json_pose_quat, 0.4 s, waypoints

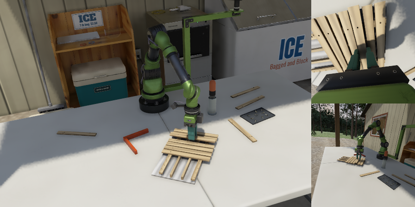R 416 65 813, 0 0 -100, -80 61 0, 22. Camera 1477 -346 1622, -85 20 -49, 27 96 -8
{"arm": {"position": [0.416, 0.065, 0.813], "rotation": [0.000, -0.444, 0.896, -0.002], "gripper": 0.022}}

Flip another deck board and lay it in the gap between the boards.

{"arm": {"position": [0.416, 0.065, 0.803], "gripper": 0.020}}
